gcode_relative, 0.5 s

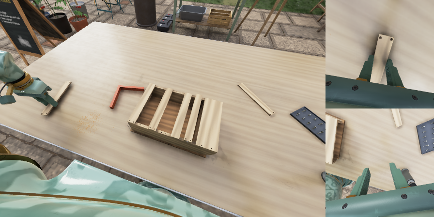R 471 -317 252, 0 5 -100, 54 -84 -4, 45. L 337 597 23, 0 0 -100, -21 98 0, 27. Base. Head 18 57. Camera 199 22 454, 52 17 -84, 31 -95 0

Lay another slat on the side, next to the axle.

T1 G91 G1 X71.8 Y75.1 Z31.5 A15.3 B-4.3 C11.5 S44.6
T2 G91 G1 X17.0 Y-50.5 Z43.3 A-10.1 B-3.2 C-13.2 S17.5
